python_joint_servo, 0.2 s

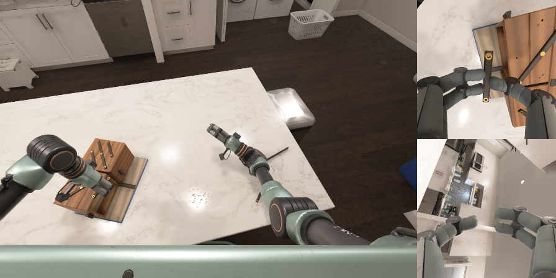R joints 21 -5 38 120 -72 -162, 587 0 187, 49 82 31, -57 3 82, 22, tips 0 -20 130, 12 19 131, -12 19 131. L joints -17 55 129 52 -97 -85, 329 359 184, 0 0 -100, 44 90 0, 4, tips 0 11 129, 12 -10 130, -12 -10 130. Torso joints 796. Base. Head 0 56. Camera 124 2 785, 56 0 -83, 0 -100 0
right.servo_j([0.374, -0.079, 0.669, 2.094, -1.254, -2.825])
right.gripper.move(0.022)
right.move_thumb(0.000, -0.020, 0.130)
right.move_index(0.012, 0.019, 0.131)
right.move_middle(-0.012, 0.019, 0.131)
left.servo_j([-0.294, 0.966, 2.246, 0.916, -1.686, -1.481])
left.gripper.move(0.004)
left.move_thumb(0.000, 0.011, 0.129)
left.move_index(0.012, -0.010, 0.130)
left.move_middle(-0.012, -0.010, 0.130)
torso.move(0.796)
base.move(0.000, 0.000, 0.000)
head.move(0.001, 0.977)

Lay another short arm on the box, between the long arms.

right.servo_j([0.375, -0.078, 0.667, 2.095, -1.254, -2.826])
left.servo_j([-0.360, 1.216, 2.215, 1.077, -1.483, -1.529])
left.gripper.move(0.001)
left.move_thumb(0.000, 0.009, 0.129)
left.move_index(0.012, -0.009, 0.130)
left.move_middle(-0.012, -0.009, 0.130)
head.move(0.001, 0.979)
